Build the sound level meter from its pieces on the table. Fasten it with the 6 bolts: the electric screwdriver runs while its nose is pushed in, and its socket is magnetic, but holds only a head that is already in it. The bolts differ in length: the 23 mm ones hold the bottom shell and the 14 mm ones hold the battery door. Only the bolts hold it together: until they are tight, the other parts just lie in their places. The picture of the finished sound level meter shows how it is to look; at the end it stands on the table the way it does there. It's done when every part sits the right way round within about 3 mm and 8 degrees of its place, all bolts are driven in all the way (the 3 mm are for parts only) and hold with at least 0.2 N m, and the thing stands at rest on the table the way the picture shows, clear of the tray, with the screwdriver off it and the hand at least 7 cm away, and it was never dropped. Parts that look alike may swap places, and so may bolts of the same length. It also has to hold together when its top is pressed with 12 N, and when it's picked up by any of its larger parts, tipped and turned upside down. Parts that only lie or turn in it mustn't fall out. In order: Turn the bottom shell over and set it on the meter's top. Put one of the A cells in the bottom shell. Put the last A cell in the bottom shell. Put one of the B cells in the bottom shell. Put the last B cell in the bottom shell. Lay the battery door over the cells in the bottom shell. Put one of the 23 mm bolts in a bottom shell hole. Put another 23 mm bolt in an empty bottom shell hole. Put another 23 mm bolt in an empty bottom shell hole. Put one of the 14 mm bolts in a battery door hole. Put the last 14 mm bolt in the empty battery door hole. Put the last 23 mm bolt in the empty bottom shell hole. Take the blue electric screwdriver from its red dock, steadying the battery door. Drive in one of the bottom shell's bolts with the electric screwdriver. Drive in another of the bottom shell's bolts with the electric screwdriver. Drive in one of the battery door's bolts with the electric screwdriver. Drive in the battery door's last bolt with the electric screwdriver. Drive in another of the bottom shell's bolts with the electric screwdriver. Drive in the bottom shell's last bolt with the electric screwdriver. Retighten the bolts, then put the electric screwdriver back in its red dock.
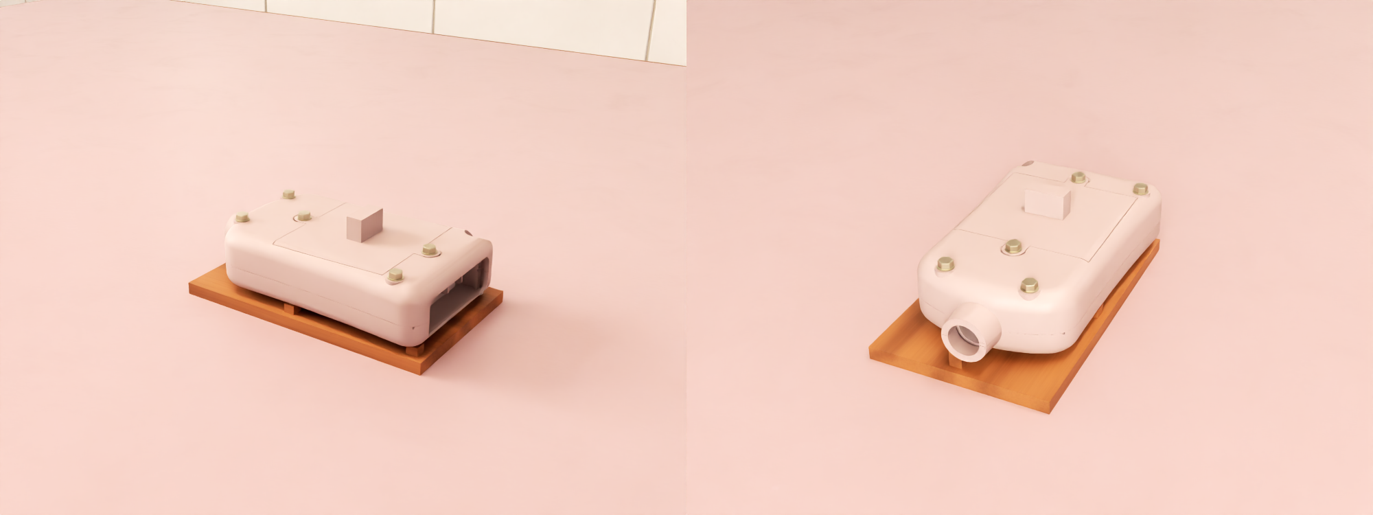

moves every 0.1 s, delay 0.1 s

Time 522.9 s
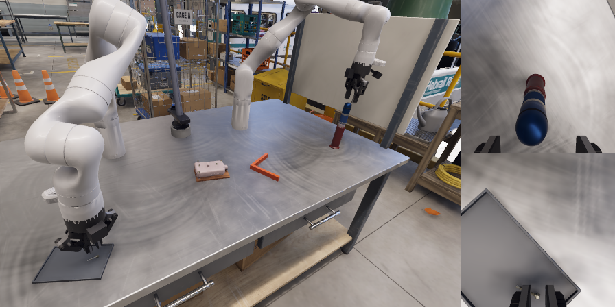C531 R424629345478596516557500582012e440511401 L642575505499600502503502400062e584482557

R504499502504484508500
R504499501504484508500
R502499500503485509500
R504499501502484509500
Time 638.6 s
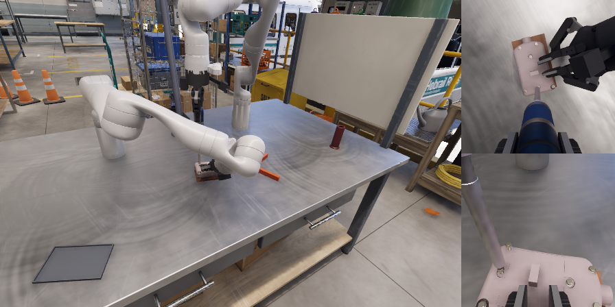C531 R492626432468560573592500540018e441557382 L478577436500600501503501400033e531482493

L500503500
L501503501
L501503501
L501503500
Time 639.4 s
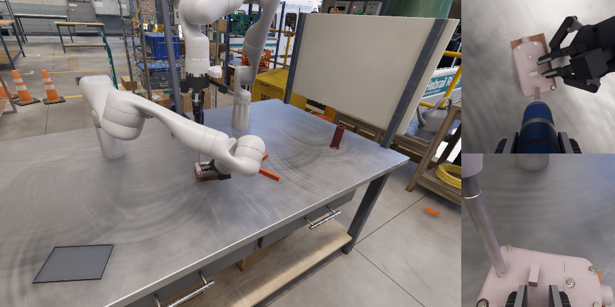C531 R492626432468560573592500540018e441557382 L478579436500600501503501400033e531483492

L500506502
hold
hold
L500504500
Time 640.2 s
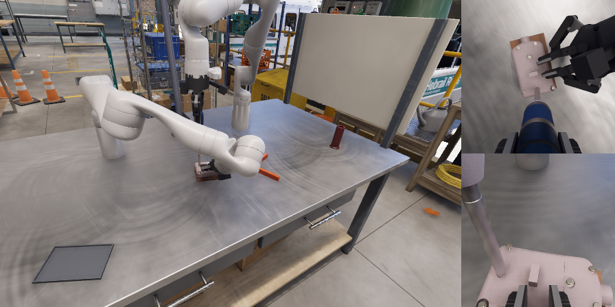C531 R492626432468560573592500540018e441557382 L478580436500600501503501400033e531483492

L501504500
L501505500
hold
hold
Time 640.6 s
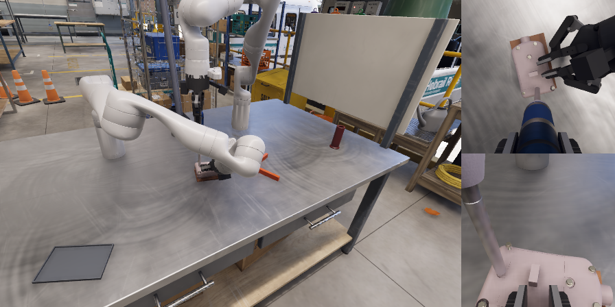C531 R492626432468560573592500540018e441557382 L478580436500600501503501400033e531483492

L501504501
hold
L501504501
L500505501
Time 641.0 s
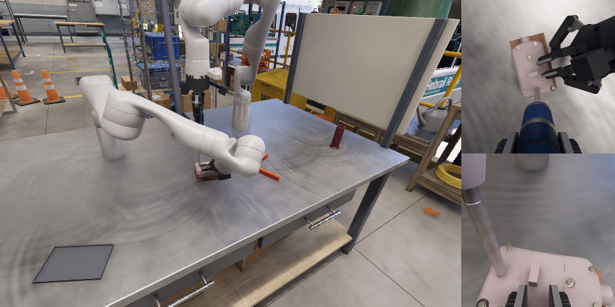C531 R492626432468560573592500540018e441557382 L478580436500600501503501400033e532483492

hold
hold
L501504500
hold
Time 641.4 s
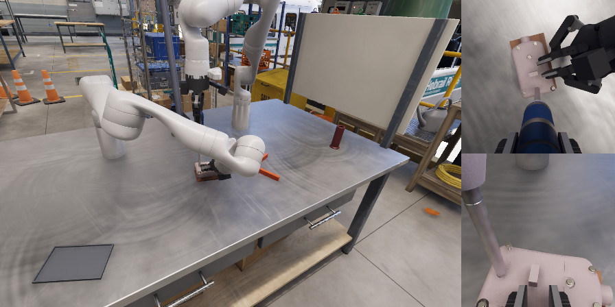C531 R492626432468560573592500540018e441557382 L478581436500600501503501400033e531483492

hold
hold
hold
L500504501
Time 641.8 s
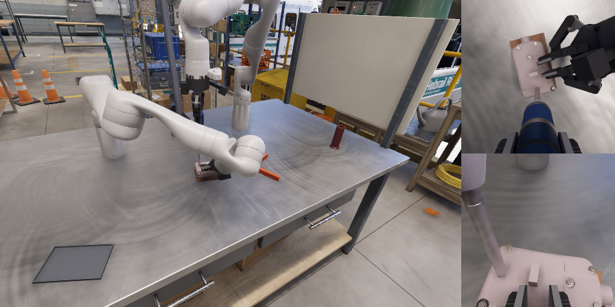C531 R492626432468560573592500540018e441557382 L478581436500600501503501400033e531483492

hold
hold
hold
L500505501
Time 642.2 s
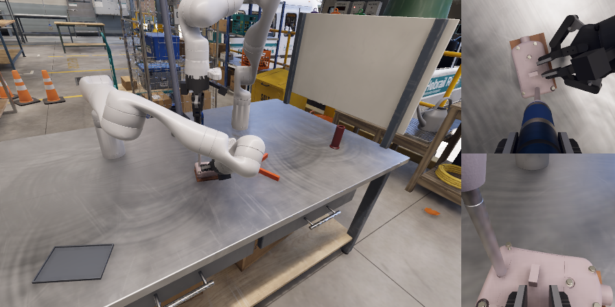C531 R492626432468560573592500540018e441557382 L478581436500600501503501400033e531483492

hold
hold
hold
L501504500
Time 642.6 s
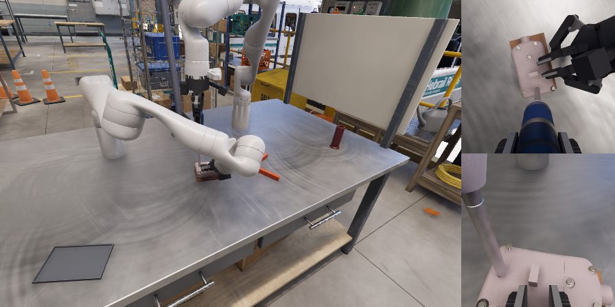C531 R492626432468560573592500540018e441557382 L478581436500600501503501400033e531483492

hold
hold
L501504501
hold
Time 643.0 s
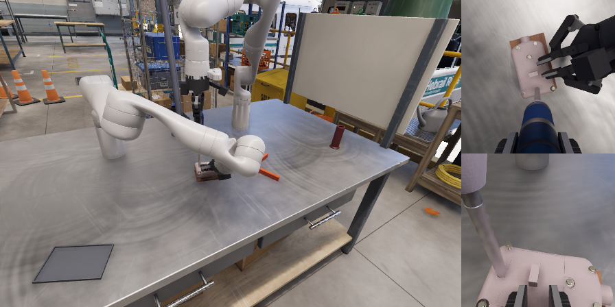C531 R492626432468560573592500540018e441557382 L478581436500600501503501400033e531483492

L501505501
hold
hold
L501504500
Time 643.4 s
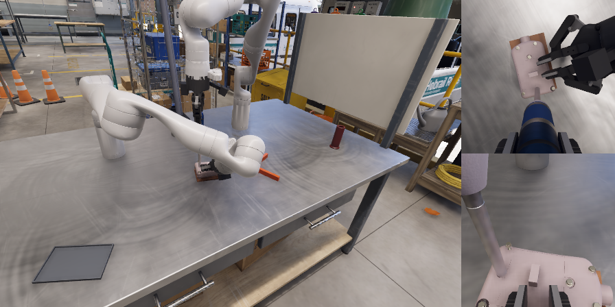C531 R492626432468560573592500540018e441557382 L478581436500600501503501400033e531483492

hold
hold
hold
hold
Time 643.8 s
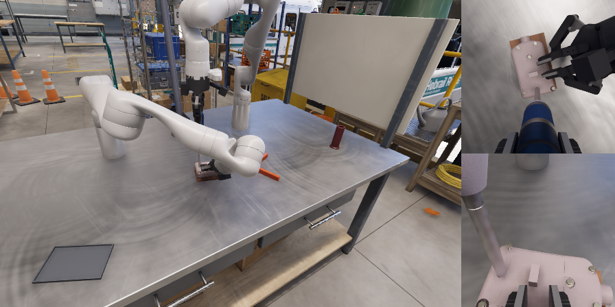C531 R492626432468560573592500540018e441557382 L478581436500600501503501400033e532483492

hold
hold
hold
L501504500
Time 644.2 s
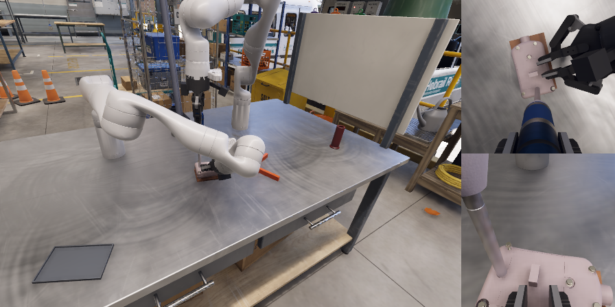C531 R492626432468560573592500540018e441557382 L478581436500600501503501400033e532483492

L501505501
hold
hold
hold
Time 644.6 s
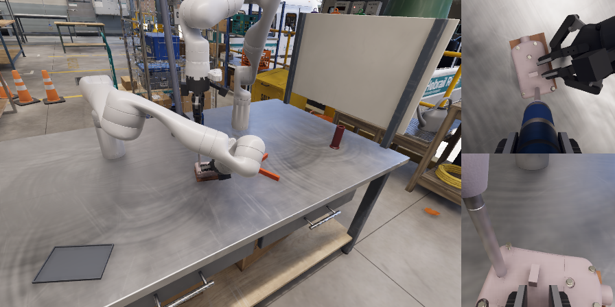C531 R492626432468560573592500540018e441557382 L478581436499600501503501400033e532483492

L500505501
hold
hold
hold
hold
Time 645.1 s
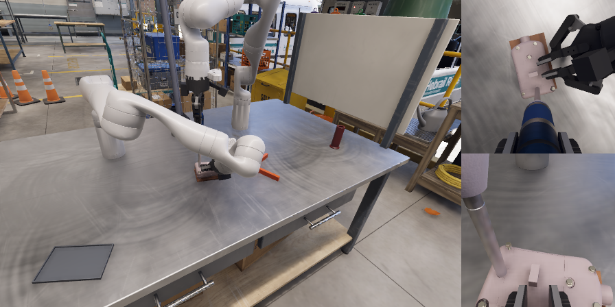C531 R492626432468560573592500540018e441557382 L478581436500600501503501400033e531483492

hold
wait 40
L500503500
L500498500
L500495499
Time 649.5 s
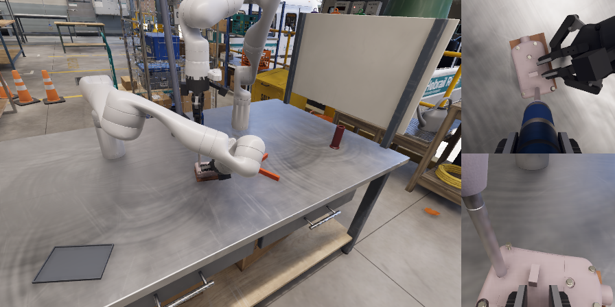C531 R492626432468560573592500540018e441557382 L478581436500600501503501400033e531483492

L500494499
L500490497
L500488496
L500491492
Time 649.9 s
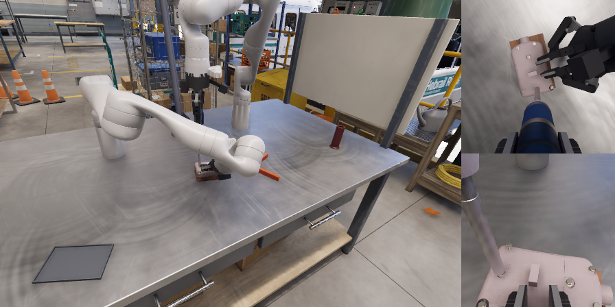C531 R492626432468560573592500540018e441557382 L478578435500600501504501400033e531483492

L500494485
L501499483
L501503486
L500505491
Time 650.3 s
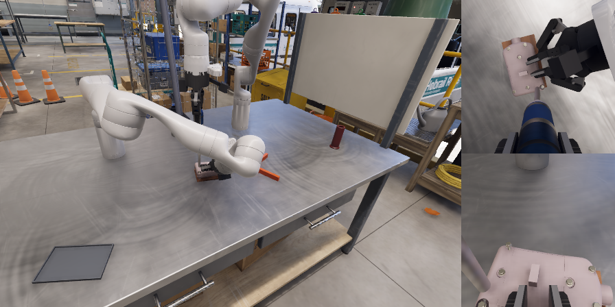C531 R492626432468560573592500540018e441557382 L478577429500600501504501400033e530486488

L501505495
L500504498
L501502499
hold
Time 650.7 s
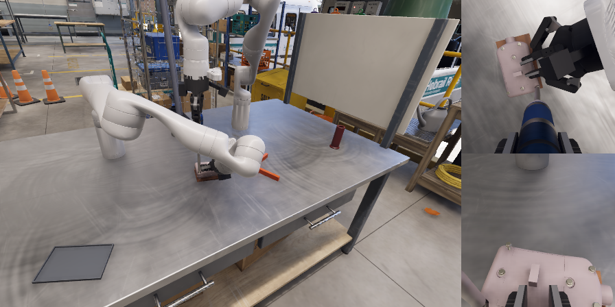C531 R492626432468560573592500540018e441557382 L478579428500600501503501400033e529487487

hold
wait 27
L500500500
L500502500
L500504500
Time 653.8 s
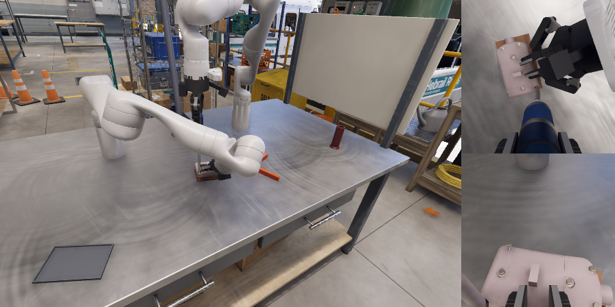C531 R492626432468560573592500540018e441557382 L479579428500600501503501400033e530487487

L501504500
L501502500
L501502500
L501502501
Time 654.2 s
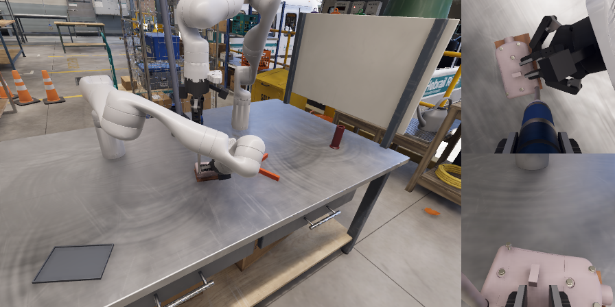C531 R492626432468560573592500540018e441557382 L479581428500600501503501400033e530487486

L500503501
L500504500
L500505500
L501506500
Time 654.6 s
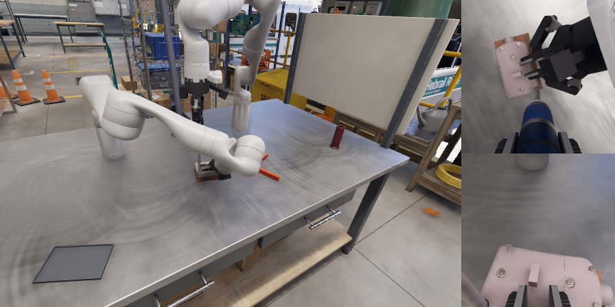C531 R492626432468560573592500540018e441557382 L479581428500600501504501400033e530487486

L501506500
L501506500
hold
hold
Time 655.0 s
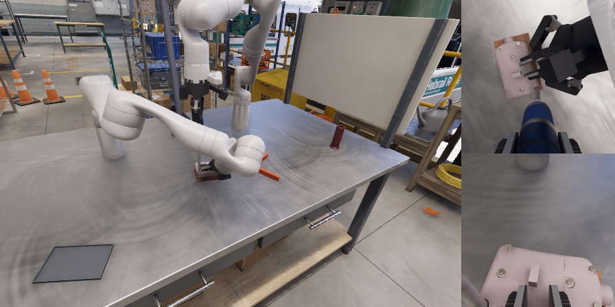C531 R492626432468560573592500540018e441557382 L479582428500600501503501400033e530487486

L501505501
L500505501
hold
hold
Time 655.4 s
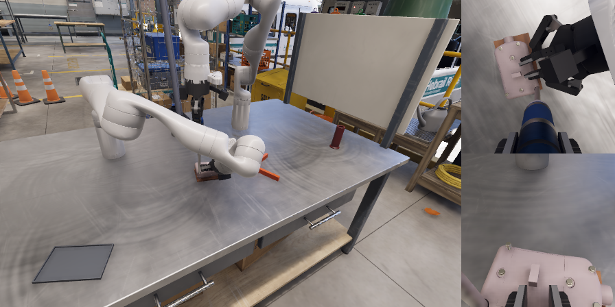C531 R492626432468560573592500540018e441557382 L479582428500600501504501400033e530487486

hold
L501505500
L501506501
hold
